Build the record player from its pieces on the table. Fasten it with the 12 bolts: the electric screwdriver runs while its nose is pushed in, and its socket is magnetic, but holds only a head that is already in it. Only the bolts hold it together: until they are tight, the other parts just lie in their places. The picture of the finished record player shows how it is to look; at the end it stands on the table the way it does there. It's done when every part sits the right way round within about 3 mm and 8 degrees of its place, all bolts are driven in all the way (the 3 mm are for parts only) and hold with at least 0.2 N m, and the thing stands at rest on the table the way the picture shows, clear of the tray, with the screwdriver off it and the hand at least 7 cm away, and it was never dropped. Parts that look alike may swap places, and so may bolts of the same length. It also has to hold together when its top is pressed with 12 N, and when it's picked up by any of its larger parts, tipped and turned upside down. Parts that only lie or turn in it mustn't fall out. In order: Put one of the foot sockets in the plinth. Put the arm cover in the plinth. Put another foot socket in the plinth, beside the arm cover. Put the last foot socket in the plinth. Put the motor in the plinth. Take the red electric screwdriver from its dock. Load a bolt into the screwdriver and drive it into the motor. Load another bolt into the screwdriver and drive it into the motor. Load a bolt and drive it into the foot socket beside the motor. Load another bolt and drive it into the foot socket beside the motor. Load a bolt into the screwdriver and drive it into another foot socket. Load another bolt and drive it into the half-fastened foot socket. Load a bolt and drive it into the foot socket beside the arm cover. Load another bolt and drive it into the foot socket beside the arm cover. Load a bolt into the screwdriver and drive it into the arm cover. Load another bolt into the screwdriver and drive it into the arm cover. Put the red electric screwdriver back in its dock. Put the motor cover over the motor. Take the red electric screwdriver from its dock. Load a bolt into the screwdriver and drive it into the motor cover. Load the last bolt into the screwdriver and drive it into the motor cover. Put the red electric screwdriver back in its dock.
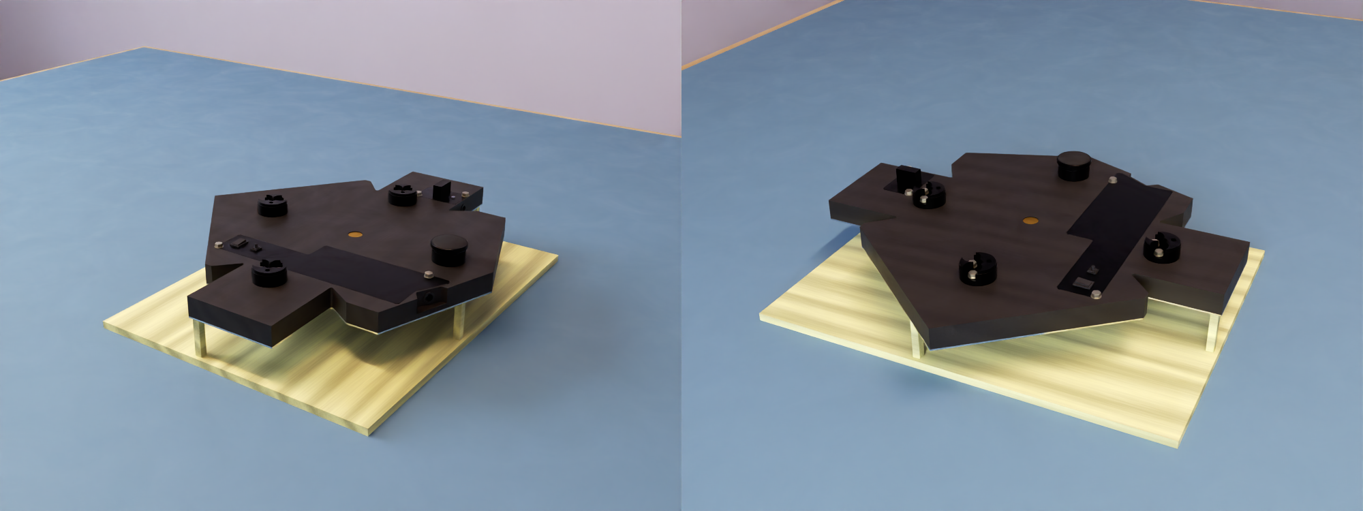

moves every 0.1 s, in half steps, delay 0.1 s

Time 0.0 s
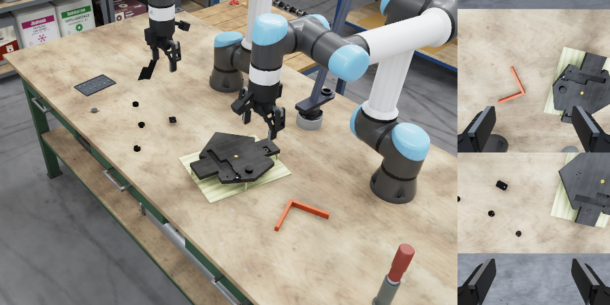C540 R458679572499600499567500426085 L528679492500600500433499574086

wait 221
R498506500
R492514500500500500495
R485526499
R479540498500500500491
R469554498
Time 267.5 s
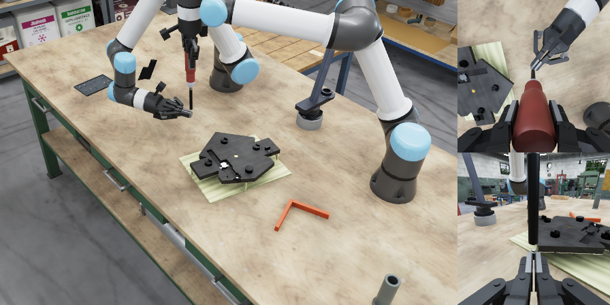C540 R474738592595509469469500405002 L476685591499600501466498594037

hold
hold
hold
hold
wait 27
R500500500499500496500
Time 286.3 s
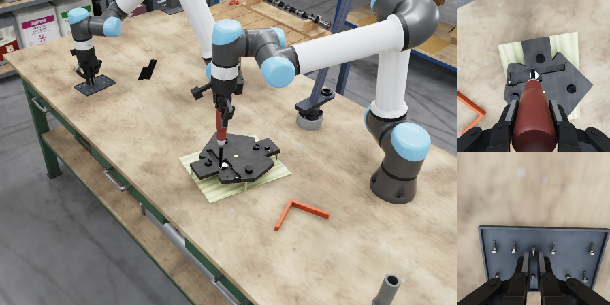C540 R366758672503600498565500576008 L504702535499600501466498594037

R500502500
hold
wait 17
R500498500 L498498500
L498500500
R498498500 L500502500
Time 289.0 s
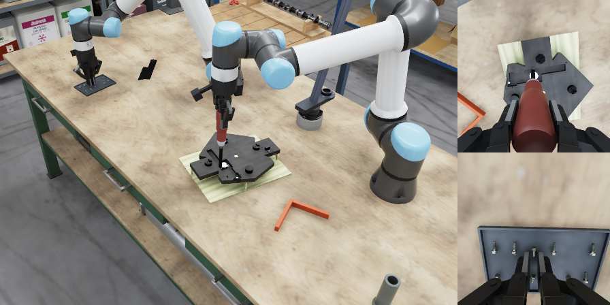C540 R366758672503600498565500576008 L504703535499600501466498594037

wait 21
R500500500500500500503
R500500500500500500503 L500500500
R500500500500500500496 L498502500
hold
hold
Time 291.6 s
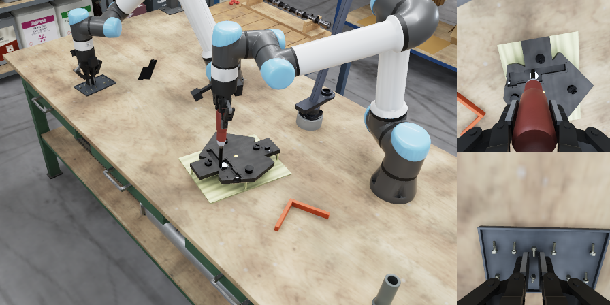C540 R366758672503600498565500576010 L504703535499600501466498594037

R498500500
R496500501
R496502503
hold
hold
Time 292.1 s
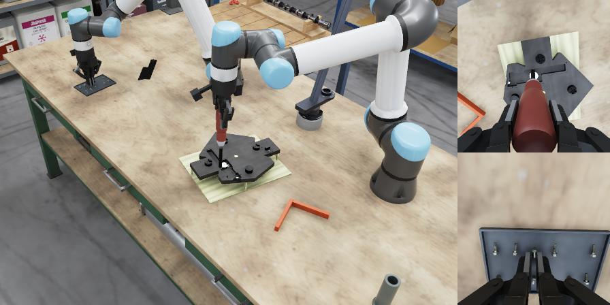C540 R365758672503600498565500576005 L504703535499600501466499594037

hold
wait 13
R500500500500500500495
hold
L500504500
L500508500
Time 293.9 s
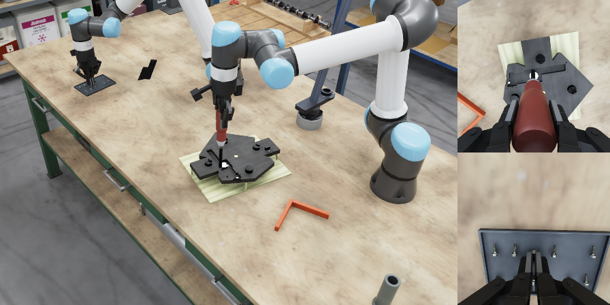C540 R365759672503600498565500576002 L504703535499600501466499594037

L500510500
hold
L500508500
hold
L500508500
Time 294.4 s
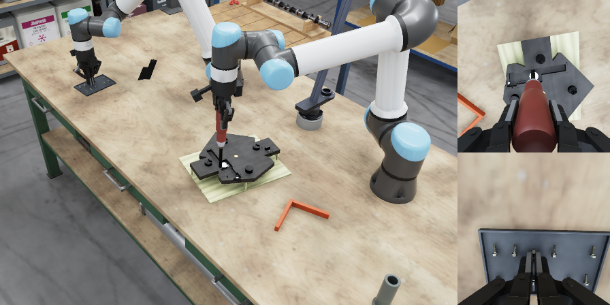C540 R365759672503600498565500576002 L504704535499600501466498594037

L498508500
hold
hold
hold
hold
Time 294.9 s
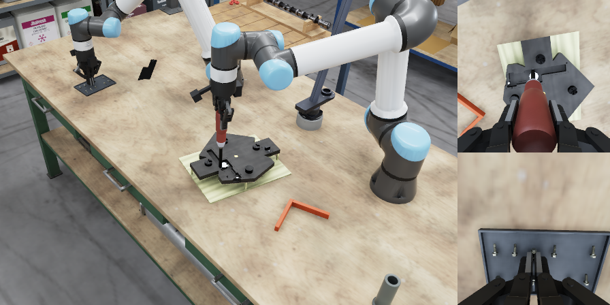C540 R365759672503600498565500576002 L504704535499600501466499594037

hold
hold
hold
hold
hold
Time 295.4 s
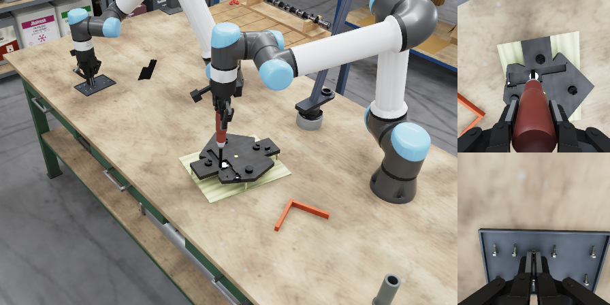C540 R365759672503600498565500576002 L504705535499600501466499594037

hold
hold
hold
R500502500
R500504500500500500507
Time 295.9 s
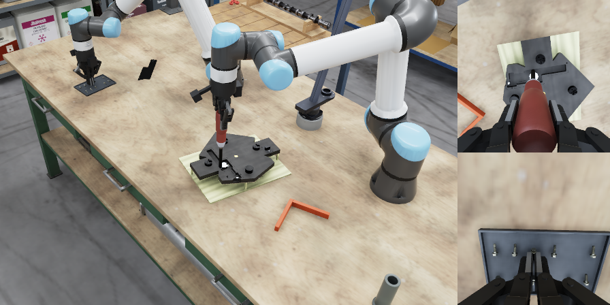C540 R365759672503600498565500576002 L504705535499600501466499594037

L500508500
hold
hold
hold
hold
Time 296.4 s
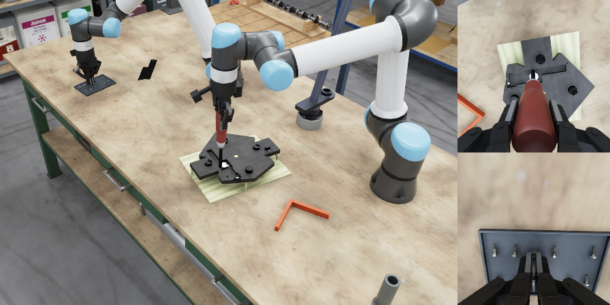C540 R365759672503600498565500576003 L504705535499600501466499594037

hold
hold
hold
hold
hold
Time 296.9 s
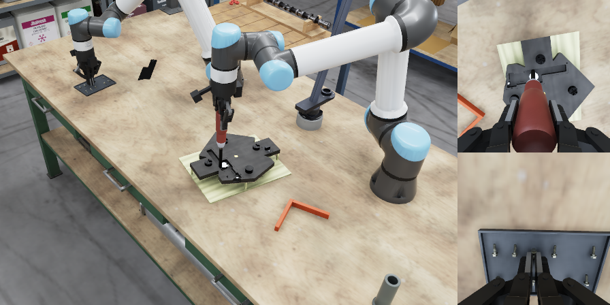C540 R365759672503600498565500576003 L504705535499600501466499594037

hold
hold
hold
hold
hold
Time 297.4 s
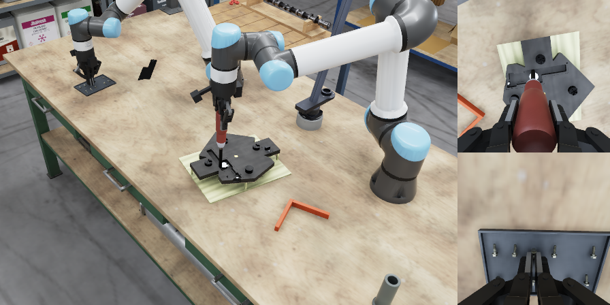C540 R365759672503600498565500576003 L504705535499600501466499594037

hold
hold
hold
hold
hold
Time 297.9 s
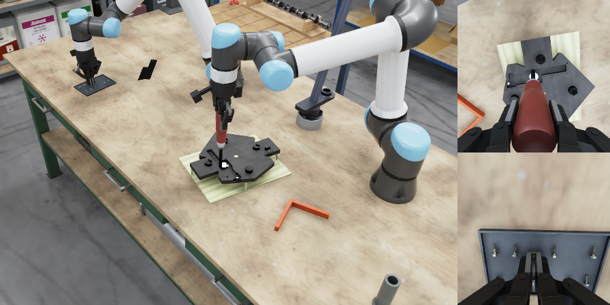C540 R365759672503600498565500576003 L504705535499600501466499594037

hold
hold
hold
hold
hold
